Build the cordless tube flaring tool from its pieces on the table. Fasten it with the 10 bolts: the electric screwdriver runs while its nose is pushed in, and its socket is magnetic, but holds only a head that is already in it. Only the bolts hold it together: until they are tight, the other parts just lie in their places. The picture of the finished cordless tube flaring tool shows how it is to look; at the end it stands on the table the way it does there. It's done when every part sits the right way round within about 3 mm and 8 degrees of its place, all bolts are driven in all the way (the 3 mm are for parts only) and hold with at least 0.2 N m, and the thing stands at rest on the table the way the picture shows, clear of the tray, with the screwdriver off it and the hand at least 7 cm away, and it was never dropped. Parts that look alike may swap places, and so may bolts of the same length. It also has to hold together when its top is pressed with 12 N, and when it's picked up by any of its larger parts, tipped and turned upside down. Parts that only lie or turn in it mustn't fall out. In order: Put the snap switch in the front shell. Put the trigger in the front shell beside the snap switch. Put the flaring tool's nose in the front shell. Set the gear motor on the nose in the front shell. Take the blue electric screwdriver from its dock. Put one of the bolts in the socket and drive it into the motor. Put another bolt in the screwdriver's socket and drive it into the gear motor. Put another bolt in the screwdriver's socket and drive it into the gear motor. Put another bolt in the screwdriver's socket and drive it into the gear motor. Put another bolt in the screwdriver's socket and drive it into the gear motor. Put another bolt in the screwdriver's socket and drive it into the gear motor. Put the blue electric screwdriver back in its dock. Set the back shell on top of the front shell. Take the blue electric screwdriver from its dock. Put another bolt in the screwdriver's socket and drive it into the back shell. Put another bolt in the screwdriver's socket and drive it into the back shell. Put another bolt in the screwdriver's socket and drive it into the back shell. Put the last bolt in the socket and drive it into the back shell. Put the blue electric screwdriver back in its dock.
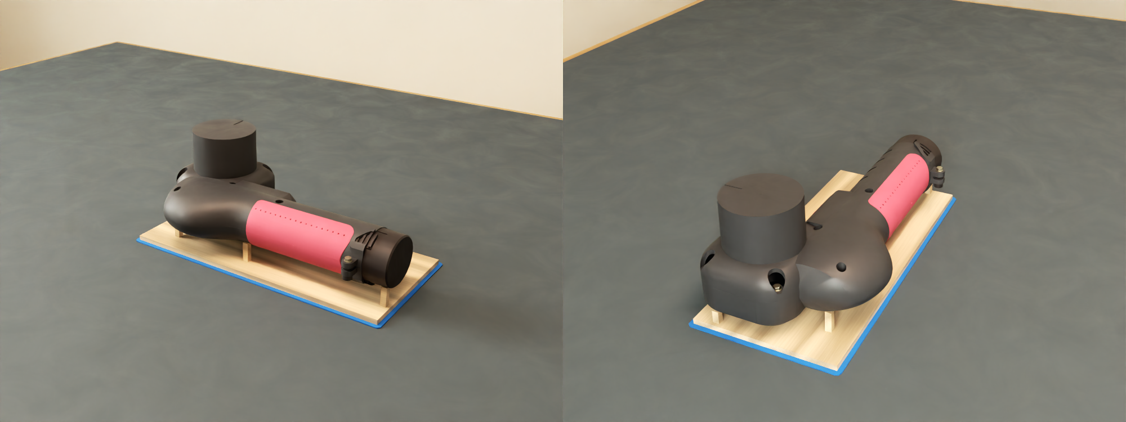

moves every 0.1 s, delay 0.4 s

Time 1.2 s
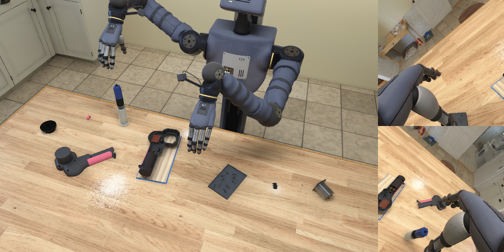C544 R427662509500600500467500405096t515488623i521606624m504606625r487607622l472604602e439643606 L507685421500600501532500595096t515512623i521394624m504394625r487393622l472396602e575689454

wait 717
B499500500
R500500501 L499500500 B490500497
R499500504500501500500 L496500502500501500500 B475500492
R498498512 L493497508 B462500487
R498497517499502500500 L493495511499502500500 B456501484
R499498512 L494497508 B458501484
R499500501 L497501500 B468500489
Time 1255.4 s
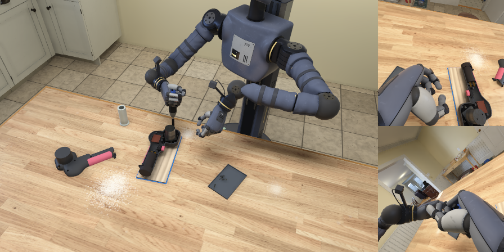C544 R498691482596507472473493404000t535565602i520540567m506537569r491531565l479529564e473726590 L508710456435571528509470595004t518467606i518439608m506457574r490460566l479461560e618669444

hold
hold
hold
hold
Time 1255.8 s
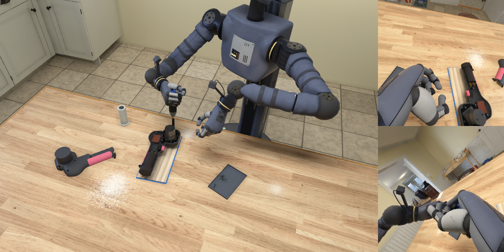C544 R498690482596506472473493404000t535565602i520540567m506537569r491531565l479529564e472725590 L508710456435571528509470595004t518467606i518439608m506457574r490460566l479461560e618668444

hold
hold
hold
hold
hold
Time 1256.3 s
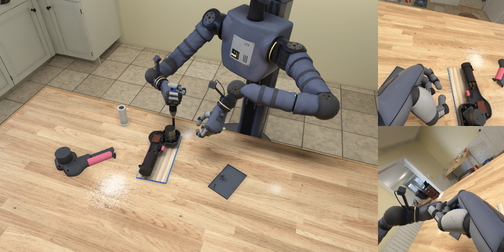C544 R498689482596506472473493404000t535565602i520540567m506537569r491531565l479529564e472725590 L508710456435571528509470595004t518467606i518439608m506457574r490460566l479461560e618669444

hold
Rr498511490
hold
hold
Ri500506487
hold
hold
hold
Rt499502498
Rr499512490
hold
Rm499507483
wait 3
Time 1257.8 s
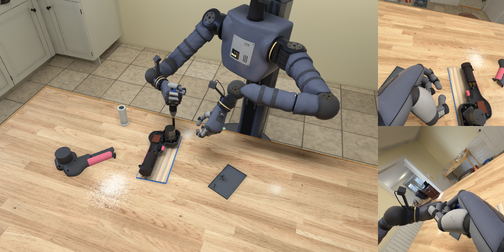C544 R498689482596506472473493404000t535565601i520540567m506537569r491531565l479529564e472725590 L508710456435571528509470595004t518467606i518439608m506457574r490460566l479461560e618669444

hold
Rt499503499
hold
R500500499m500507483
R500501499
R501502500
hold
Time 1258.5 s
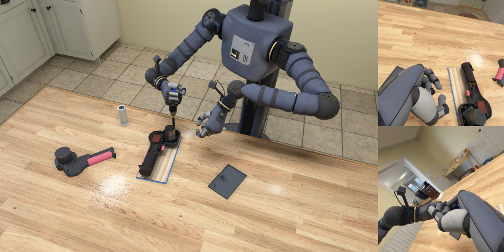C544 R498689482596506472473493404000t535565602i520540567m505537569r491531565l479529564e472725590 L508710456435571528509470595004t518467606i518439608m506457574r490460566l479461560e618669444

R501500501
R500500501
R499500500r499512490
hold
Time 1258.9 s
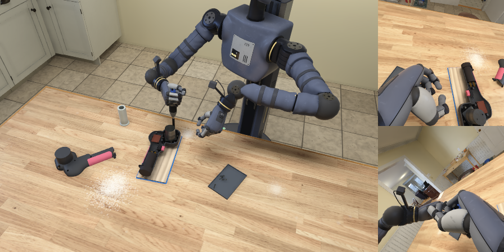C544 R498690482596506472473493404000t535565602i520540567m505537569r491531565l479529564e473725590 L508710456435571528509470595004t518467606i518439608m506457574r490460566l479461560e618669444

R500500499
R501500499
R502499500
R502499501
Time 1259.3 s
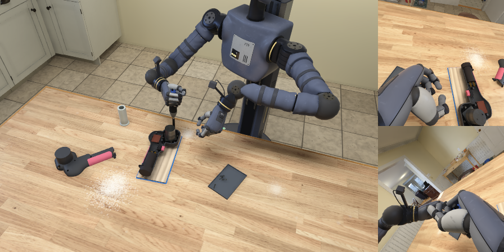C544 R498690482596506472473493404000t535565602i520540567m505537569r491531565l479529564e473725590 L508710456435571528509470595004t518467606i518439608m506457574r490460566l479461560e618669444

R501499503
R500499503
R498499502
R498499500
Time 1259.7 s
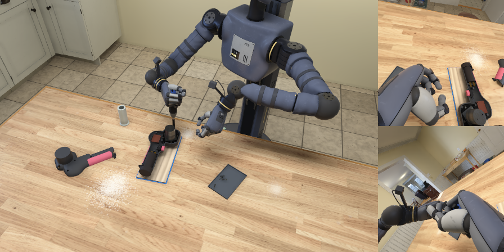C544 R499691482596506472473493404000t535565602i520540567m505537569r491531565l479529564e473725589 L508710456435571528509470595004t518467606i518439608m506457574r490460566l479461560e618669444

R499500498
hold
R502499499l500511486
R502499500
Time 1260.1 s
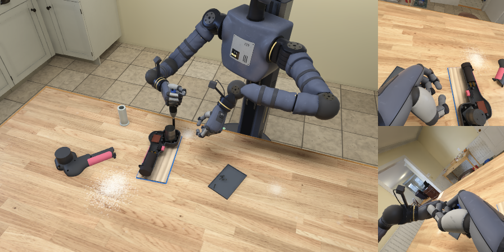C544 R498691482596506472473493404000t535565602i520540567m505537569r491531565l479529564e473725590 L508710456435571528509470595004t518467606i518439608m506457574r490460566l479461560e618669444

R501500501m500507484
R500501502
hold
hold
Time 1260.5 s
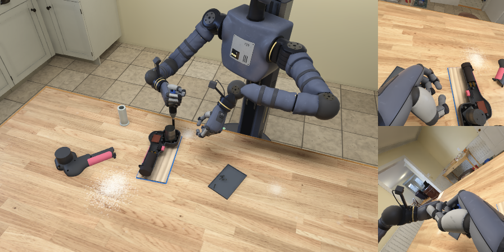C544 R499691482596506472473493404000t535565602i520540567m505537569r491531565l479529564e473725589 L508710456435571528509470595004t518467606i518439608m506457574r490460566l479461560e618669444

hold
hold
hold
hold
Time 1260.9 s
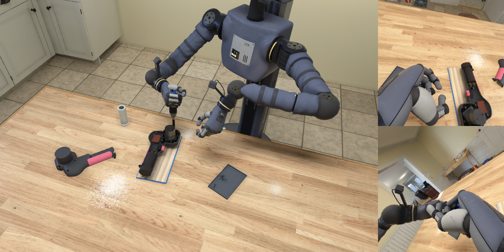C544 R498691482596506472473493404000t535565602i520540567m505537569r491531565l479529564e473726590 L508710456435571528509470595004t518467606i518439608m506457574r490460566l479461560e618669444

hold
Rt498503498
hold
hold
hold
Rl499510485
hold
hold
hold
Rt499503498
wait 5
Rl500511485
hold
hold
hold
hold
R501499500
R501501498501500501500
R501502497
R501502498
R500502500
hold
R501500500
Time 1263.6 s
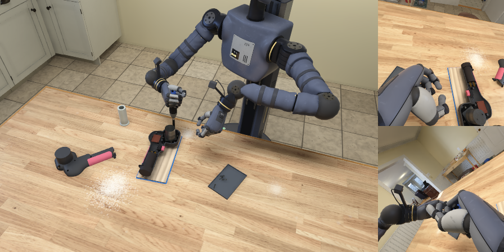C544 R499692481596506472473494404000t535565602i520540567m505537569r491531565l479529564e473726589 L508710456435571528509470595004t518467606i518439608m506457574r490460566l479461560e618669444

Rt499502499
R502499501
hold
hold
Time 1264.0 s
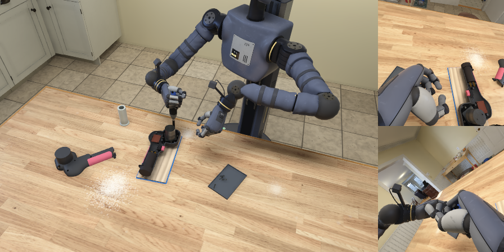C544 R499693481596506472473494404000t535565602i520540567m505537569r491531565l479529564e473726589 L508710456435571528509470595004t518467606i518439608m506457574r490460566l479461560e618669444

R499500501
Rm500507483
R499499500
R498499499
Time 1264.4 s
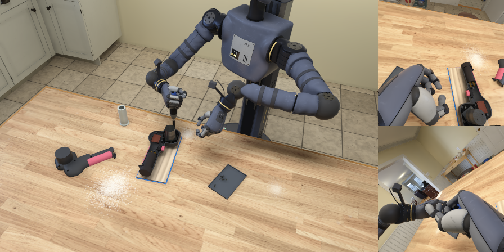C544 R499693481596507472473494404000t535565602i520540567m505537569r491531565l479529564e473726590 L508710456435571528509470595004t518467606i518439608m506457574r490460566l479461560e618669444

R499499499
R500499499l500511486
R501499499500500501500
R501499500t499503498
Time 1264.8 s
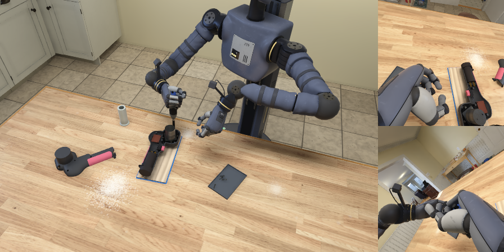C544 R499693481596506472473494404000t535565602i520540567m506537569r491531565l479529564e473726590 L508710456435571528509470595004t518467606i518439608m506457574r490460566l479461560e618669444

R502499501
hold
R500500501
R500501501
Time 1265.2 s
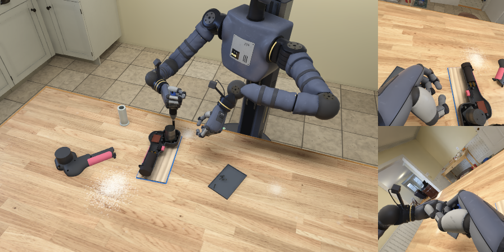C544 R498693481596506472472494404000t535565602i520540567m506537569r491531565l479529564e473726589 L508710456435571528509470595004t518467606i518439608m506457574r490460566l479461560e618669444

R500503501i499506487
R500505501
R499507500
R499508499
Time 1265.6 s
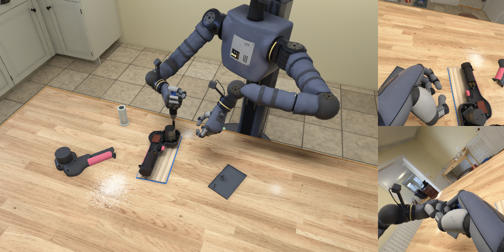C544 R499693481596507472472494404000t535565602i520540567m506537569r491531565l479529564e473726589 L508710456435571528509470595004t518467606i518439608m506457574r490460566l479461560e618669444

hold
R498506499
hold
R499506499l499510485
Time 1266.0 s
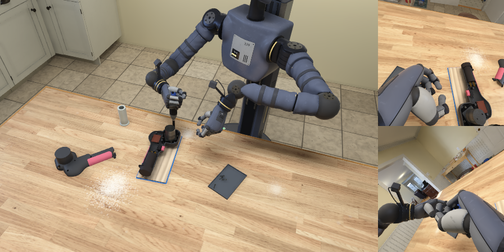C544 R499694481596507472472493404000t535565602i520540567m506537569r491531565l479529564e474726590 L508710456435571528509470595004t518467606i518439608m506457574r490460566l479461560e618669444

hold
Rt500503499
hold
Rr498512490
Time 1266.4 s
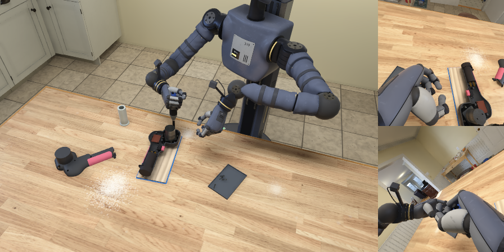C544 R499694481596507472472494404000t535565602i520540567m506537569r491531565l479529564e474726590 L508710456435571528509470595004t518467606i518439608m506457574r490460566l479461560e618669444

Rt499503498
hold
Rm499507484
hold
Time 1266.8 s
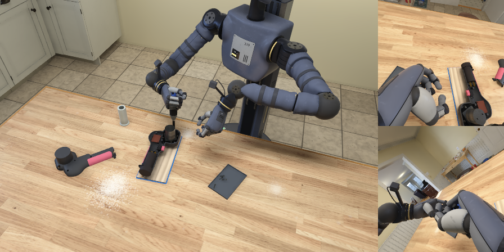C544 R499694481596507472472494404000t536565602i520540567m506537569r491531565l478529564e474726590 L508710456435571528509470595004t518467606i518439608m506457574r490460566l479461560e618669444

hold
hold
Ri500506487
Rl500510485
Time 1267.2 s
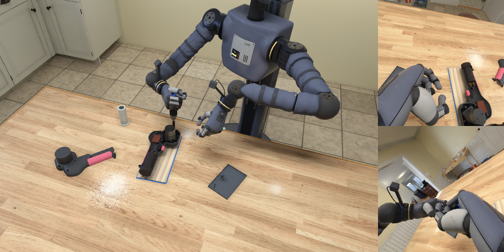C544 R499694481596507472472494404000t536565602i520540567m505537569r491531565l478529564e474726590 L508710456435571528509470595004t518467606i518439608m506457574r490460566l479461560e618669444

Rt498503498
hold
hold
hold
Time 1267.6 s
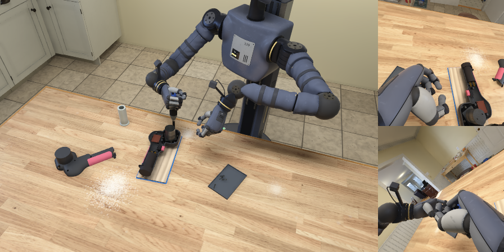C544 R499694481596507472472494404000t536565602i520540567m505537569r491531565l478529564e474726590 L508710456435571528509470595004t518467606i518439608m506457574r490460566l479461560e618669444

hold
hold
Rm500507484
hold
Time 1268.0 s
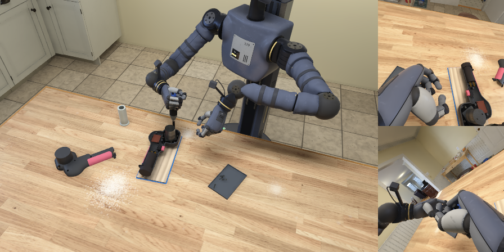C544 R499694481596507472472494404000t535565602i520540567m505537569r491531565l478529564e474726590 L508710456435571528509470595004t518467606i518439608m506457574r490460566l479461560e618669444

R499505500r499512490
hold
Rl501511485
hold
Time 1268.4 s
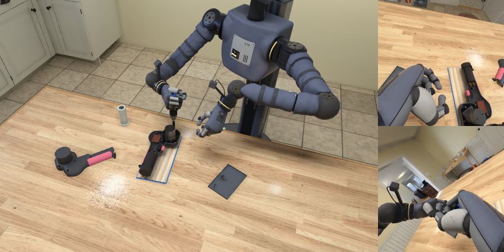C544 R499695481596507472472494404000t535565602i520540567m505537569r491531565l478529564e474726590 L508710456435571528509470595004t518467606i518439608m506457574r490460566l479461560e618669444

hold
R499505500
hold
hold
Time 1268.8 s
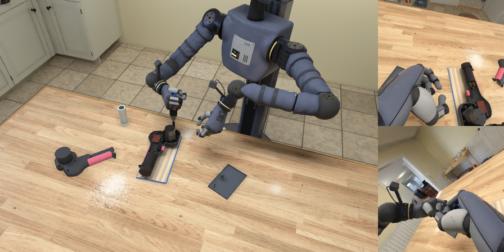C544 R499695481596507472473494404000t535565602i520540567m505537569r491531565l479529564e474727590 L508710456435571528509470595004t518467606i518439608m506457574r490460566l479461560e618669444

Rl499510486
hold
hold
hold
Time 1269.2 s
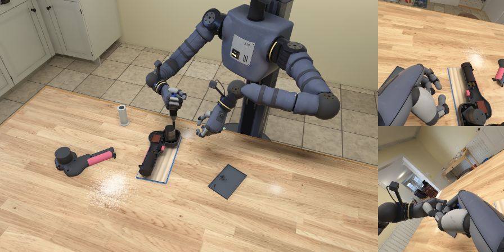C544 R499695481596507472473493404000t535565602i520540567m505537569r491531565l479529564e474727590 L508710456435571528509470595004t518467606i518439608m506457574r490460566l479461560e618669444

R499504499
hold
hold
R500505500
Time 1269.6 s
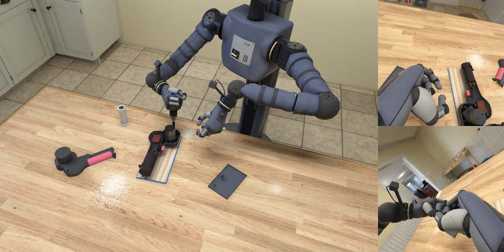C544 R499695481596507472473494404000t535565602i520540567m505537569r491531565l479529564e474727590 L508710456435571528509470595004t518467606i518439608m506457574r490460566l479461560e618669444

Rt499502499
R499505500
hold
hold
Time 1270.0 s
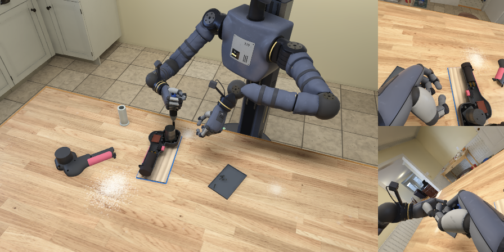C544 R499695481596507472472494404000t535565602i520540567m505537569r491531565l479529564e474727590 L508710456435571528509470595004t518467606i518439608m506457574r490460566l479461560e618669444

hold
hold
hold
R498505500
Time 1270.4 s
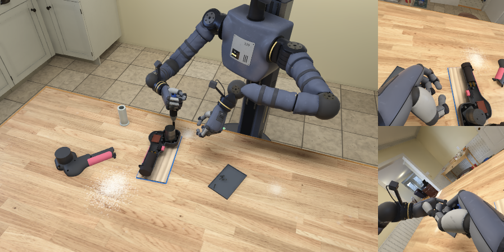C544 R499695481596507472473494404000t535565602i520540567m505537569r491531565l478529564e474727590 L508710456435571528509470595004t518467606i518439608m506457574r490460566l479461560e618669444

Rt499503498
hold
R499506499
Rm500507483
R498506499i499506487
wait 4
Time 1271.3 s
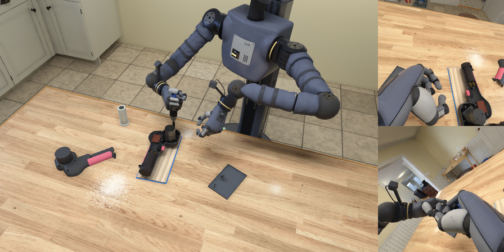C544 R499696481596507472472494404000t535565602i520540567m506537569r491531565l478529564e474727590 L508710456435571528509470595004t518467606i518439608m506457574r490460566l479461560e618669444

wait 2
Rl500510485
hold
R498502500
R498497500
R499491500
R501487501
R502480502
R502481502e491490499
R501482502i500506487
